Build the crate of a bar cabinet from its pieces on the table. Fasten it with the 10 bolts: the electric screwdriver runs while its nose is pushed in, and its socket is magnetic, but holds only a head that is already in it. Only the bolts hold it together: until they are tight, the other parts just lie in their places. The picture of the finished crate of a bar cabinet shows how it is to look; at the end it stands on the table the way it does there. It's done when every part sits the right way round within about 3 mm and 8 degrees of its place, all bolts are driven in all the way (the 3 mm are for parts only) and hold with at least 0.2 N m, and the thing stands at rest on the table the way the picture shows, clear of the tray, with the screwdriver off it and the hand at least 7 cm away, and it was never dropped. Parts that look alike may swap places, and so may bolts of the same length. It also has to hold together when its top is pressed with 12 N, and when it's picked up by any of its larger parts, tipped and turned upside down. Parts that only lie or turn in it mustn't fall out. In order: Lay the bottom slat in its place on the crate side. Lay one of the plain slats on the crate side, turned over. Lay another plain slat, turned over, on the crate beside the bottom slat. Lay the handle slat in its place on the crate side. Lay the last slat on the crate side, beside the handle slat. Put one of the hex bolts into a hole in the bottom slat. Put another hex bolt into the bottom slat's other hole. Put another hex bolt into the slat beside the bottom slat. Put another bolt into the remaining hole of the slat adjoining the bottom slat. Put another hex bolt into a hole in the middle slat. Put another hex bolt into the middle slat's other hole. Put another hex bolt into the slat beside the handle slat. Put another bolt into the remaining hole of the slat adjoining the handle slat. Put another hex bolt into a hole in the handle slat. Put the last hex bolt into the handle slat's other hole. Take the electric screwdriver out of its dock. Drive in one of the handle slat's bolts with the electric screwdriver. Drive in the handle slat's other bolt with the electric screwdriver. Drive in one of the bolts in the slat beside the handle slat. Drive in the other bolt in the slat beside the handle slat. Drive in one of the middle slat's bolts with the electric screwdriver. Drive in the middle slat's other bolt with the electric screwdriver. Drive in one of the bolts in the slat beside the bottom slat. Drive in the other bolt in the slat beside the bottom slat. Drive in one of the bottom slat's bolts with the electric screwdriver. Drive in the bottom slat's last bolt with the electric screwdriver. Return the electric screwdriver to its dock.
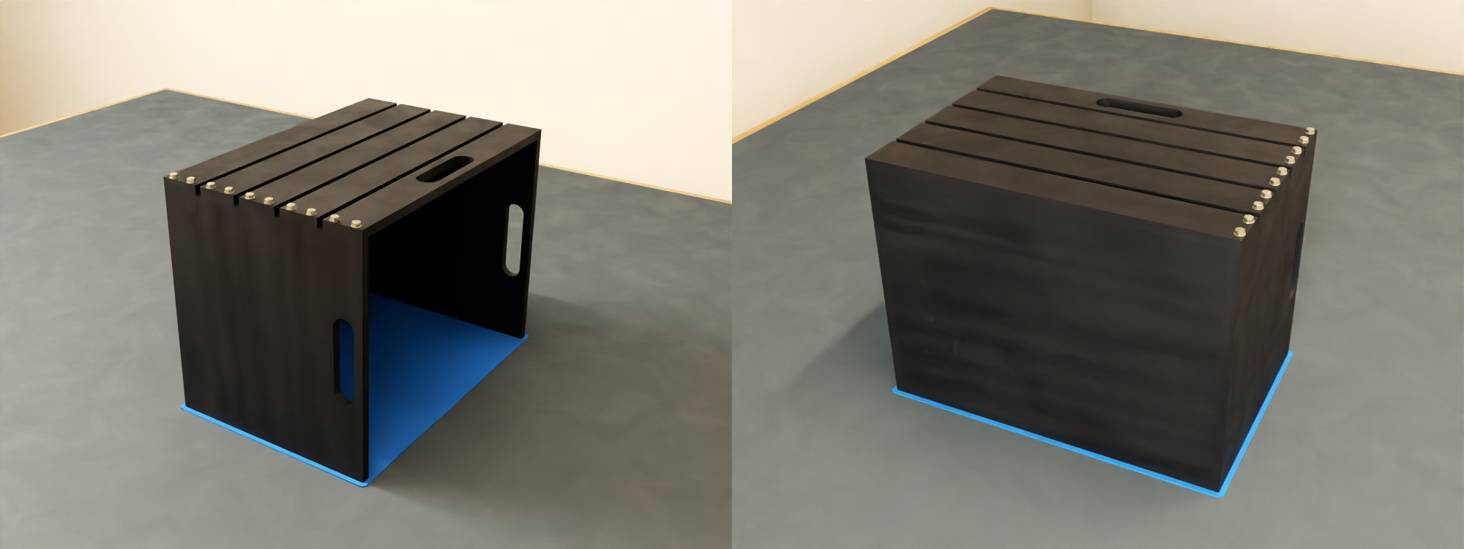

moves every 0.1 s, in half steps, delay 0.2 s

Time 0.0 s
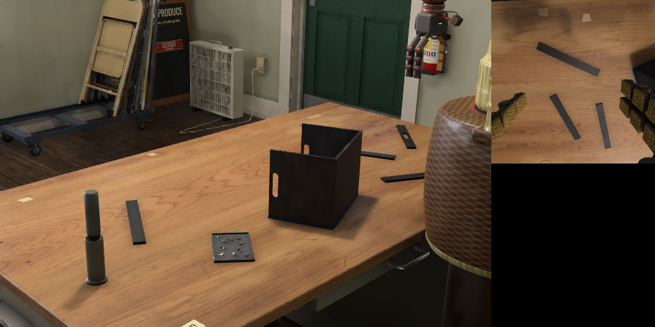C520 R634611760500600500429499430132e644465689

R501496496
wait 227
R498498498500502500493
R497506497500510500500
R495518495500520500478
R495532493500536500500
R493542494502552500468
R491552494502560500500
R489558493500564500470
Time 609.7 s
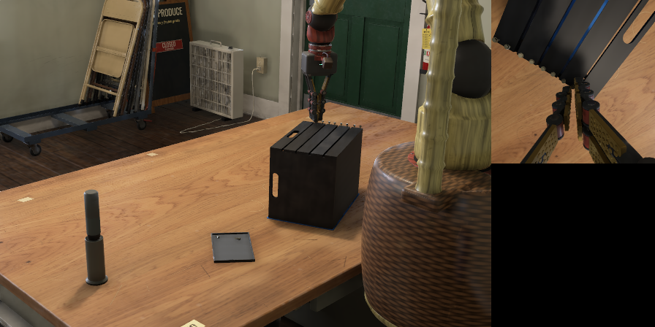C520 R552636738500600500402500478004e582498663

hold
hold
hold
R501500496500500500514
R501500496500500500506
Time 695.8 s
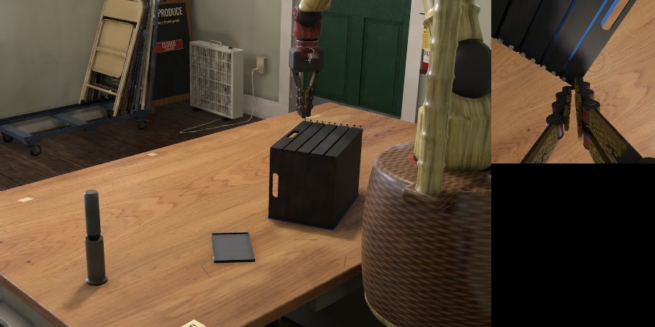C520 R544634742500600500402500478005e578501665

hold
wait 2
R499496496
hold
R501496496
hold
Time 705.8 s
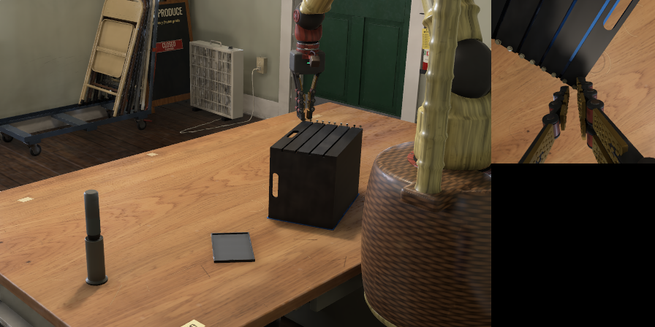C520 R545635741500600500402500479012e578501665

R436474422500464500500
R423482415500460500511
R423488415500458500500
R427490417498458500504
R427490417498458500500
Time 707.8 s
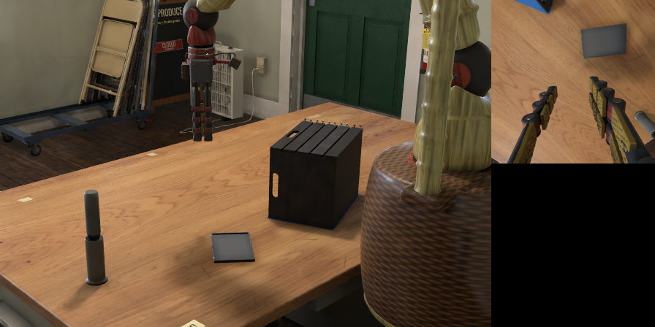C520 R474625659501600500505500400050e549491622

R431500418498460502500
R428498420498460502500
R428498422498458502500
R427494424500458502500
R428494422500460502500
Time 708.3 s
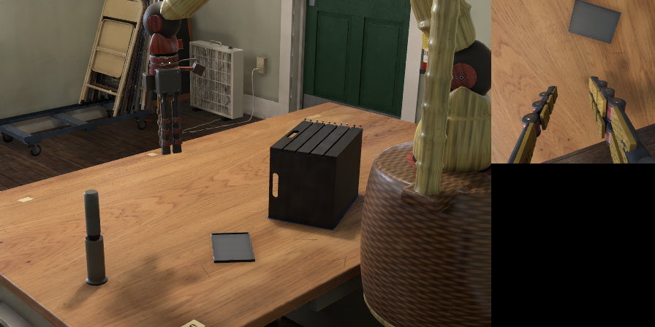C520 R455625637501600500542500409050e538496613

R428494420500460502500
R433500417498458502500
R437502416498458502500
R441502419500460502500
R444498423499464504500
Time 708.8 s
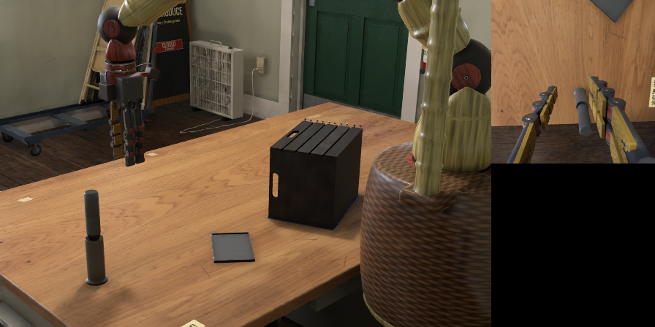C520 R434625615501600500573499432050e526505603

R458498441500472502500
R472496461498482502500
R488496481498492502500
hold
R504494501500500502500
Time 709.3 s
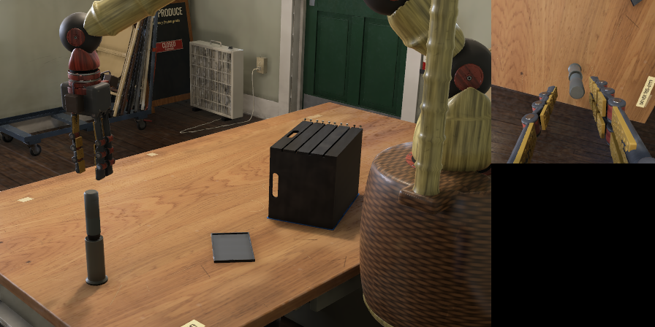C520 R421626598501600500590499456050e518514595

hold
hold
hold
hold
R504496501
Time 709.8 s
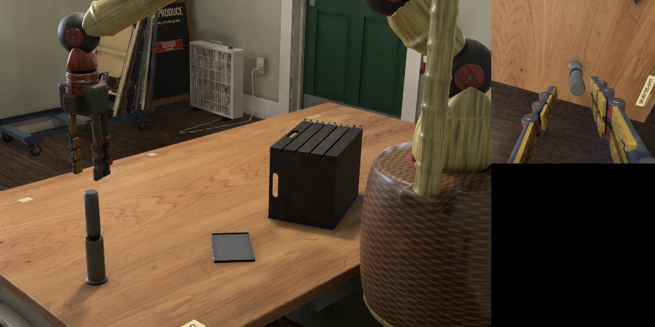C520 R420626597501600500590499457050e517514595

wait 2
R502498498
R502512490
R502530482
R505552479
R506566483500500502496
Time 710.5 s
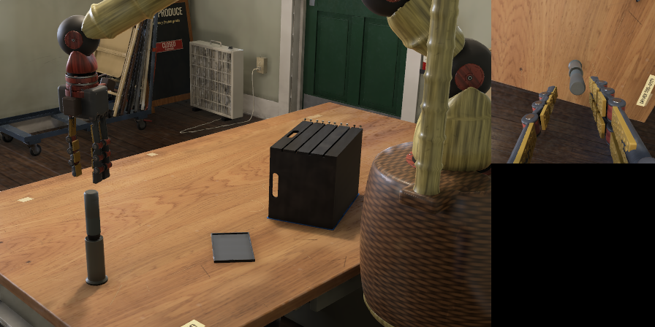C520 R420628596501600500590499457050e517515595

R508576492
R509574498
R508562500500500500507
R504546499
R504534501
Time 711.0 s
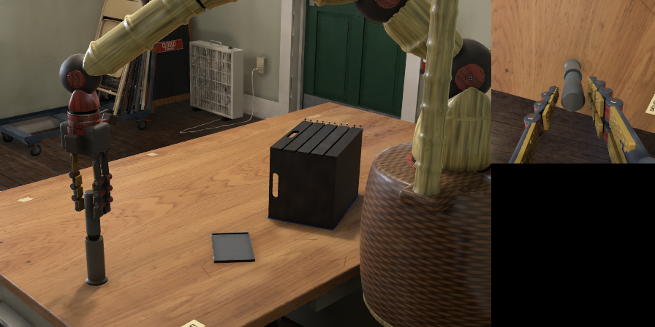C520 R421647593501600499590499457046e513523593

R502524502
R502510502
hold
hold
hold
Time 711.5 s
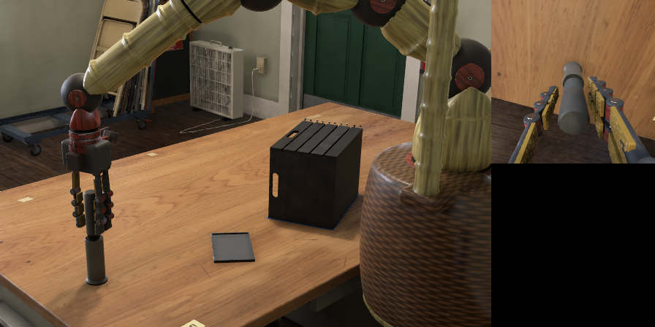C520 R421655593501600500590499457046e510529593

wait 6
R504496499500500500469
hold
hold
hold
hold
hold
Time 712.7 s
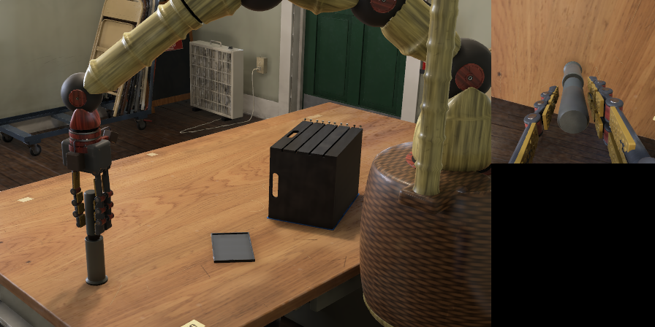C520 R421655593501600500590499457042e511529593

hold
hold
hold
hold
hold
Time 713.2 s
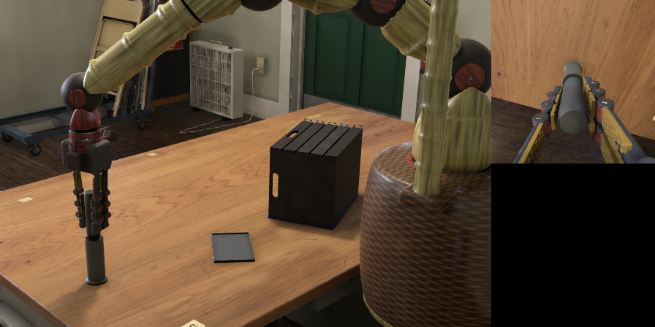C520 R421655593501600500590499457030e511529593

hold
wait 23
R502484500
R500468498
R498436498
R502408498
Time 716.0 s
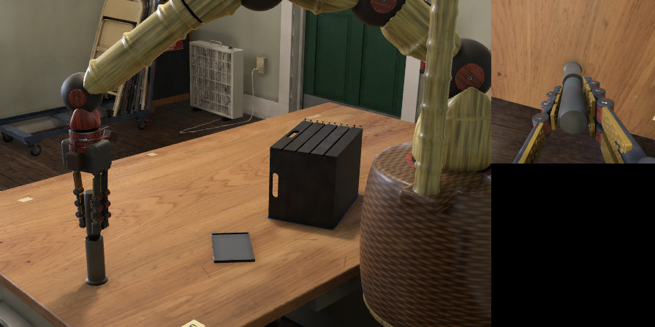C520 R421655593501600499590499457030e511529593

R504392499
R506390499
R504390499
R502390498
R504390499
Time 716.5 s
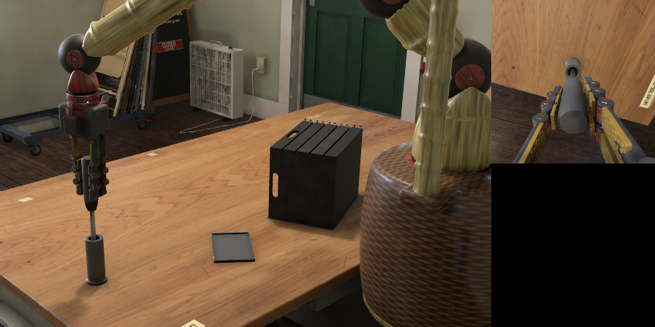C520 R421633593500600500590500457030e516516593

R504388501
R515394516
R530408538
R550438561
R565470574
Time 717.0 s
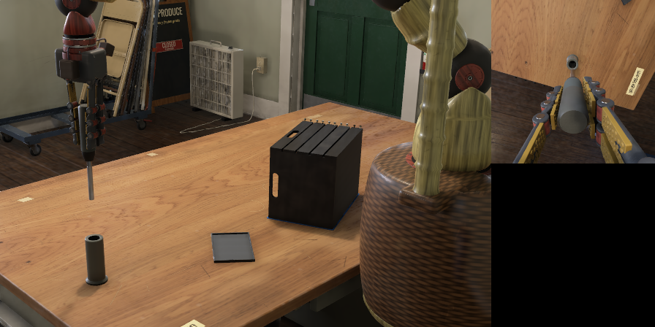C520 R422605594500600500590500457030e523504593

R571490582
R571494584
R569494584
R571494582
R571492582
